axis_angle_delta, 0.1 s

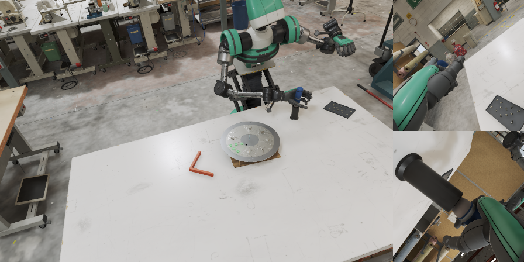R 645 23 128, 82 57 -12, -58 80 -14, 23, tips 25 19 126, 20 49 112, 4 65 115, -12 74 120, -27 86 110. L 531 292 270, 42 0 -91, -91 1 -42, 0, tips 64 -96 80, 22 -54 80, 5 -55 84, -12 -51 79, -29 -48 69. Base. Camera 1683 -775 1064, -75 12 -66, 26 96 -13

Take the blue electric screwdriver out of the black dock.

right position: 0.0 0.0 0.0; rotation: 0.52 -0.70 0.49 0.1; gripper: 0.0; thumb: 0.8 4.2 -2.0; index: 0.1 -0.9 -4.5; middle: 0.1 -2.4 -5.0; ring: 0.2 -3.9 -5.7; little: 0.5 -5.1 -4.5
left position: 0.0 0.0 0.0; thumb: 0.0 0.0 0.0; index: 0.0 0.0 0.0; middle: 0.0 0.0 0.0; ring: 0.0 0.0 0.0; little: 0.0 0.0 0.0
